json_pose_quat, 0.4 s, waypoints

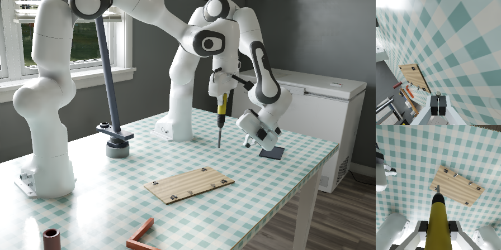R 437 102 307, 1 1 -100, 17 -99 -1, 29. L 455 313 80, -28 -59 -76, 53 56 -63, 2. Camera 1085 -1031 635, -55 78 -31, 81 59 5
{"right": {"position": [0.437, 0.102, 0.307], "rotation": [0.004, -0.996, -0.085, -0.008], "gripper": 0.029}, "left": {"position": [0.455, 0.313, 0.080], "rotation": [0.032, -0.315, -0.882, 0.348], "gripper": 0.002}}

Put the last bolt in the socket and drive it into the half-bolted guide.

{"right": {"position": [0.437, 0.102, 0.308], "gripper": 0.000}, "left": {"position": [0.454, 0.269, 0.085], "rotation": [0.123, -0.119, -0.903, 0.394], "gripper": 0.000}}
